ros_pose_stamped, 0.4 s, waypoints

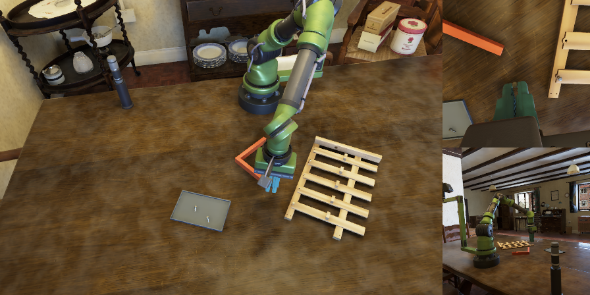R 437 -70 828, 0 0 -100, 36 93 0, 6. Camera 884 -242 1508, -66 6 -74, 14 99 -4
pose: {position: {x: 0.4367, y: -0.0702, z: 0.8279}, orientation: {x: 0.186, y: 0.983, z: -0.002, w: 0.001}}
gripper: {position: 0.0061}

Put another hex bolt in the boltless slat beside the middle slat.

pose: {position: {x: 0.4399, y: -0.0100, z: 0.8279}, orientation: {x: 0.265, y: 0.956, z: 0.033, w: -0.118}}
gripper: {position: 0.0001}
